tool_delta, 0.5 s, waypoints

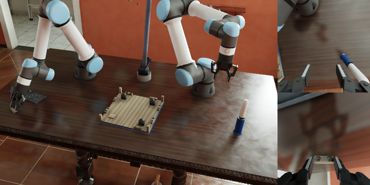R -741 1046 1395, -39 84 -39, 72 1 -70, 45. L 448 799 1325, 0 100 0, 94 0 -33, 56. Camera 1075, 0 56 83, 100 -1 0

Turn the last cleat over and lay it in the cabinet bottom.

R479508459498509498489 L500500500
